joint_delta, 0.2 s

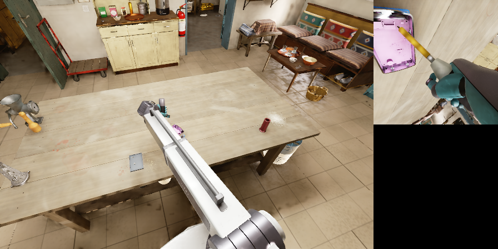R joints -15 81 218 -46 -62 -38, 814 34 166, 14 -92 -36, 69 35 -63, 0, tips 36 65 102, 19 31 76, 5 29 74, -8 25 72, -20 28 72. Torso joints 685. Base. Camera 31 150 904, 65 -19 -73, -27 -96 0

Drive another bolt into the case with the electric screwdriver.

R504492493404506601500t498510494i501499476m500501489r500502482l503499474 B500500500
